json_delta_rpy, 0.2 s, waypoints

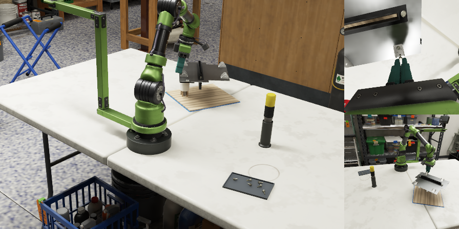R 371 169 918, -16 13 -98, -77 -64 5, 6. Camera -1131 -1054 1618, 69 58 -43, 65 -76 3

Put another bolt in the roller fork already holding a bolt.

{"arm": {"position": {"x": -0.4, "y": 0.0, "z": -4.9}, "grip": 0.01}}
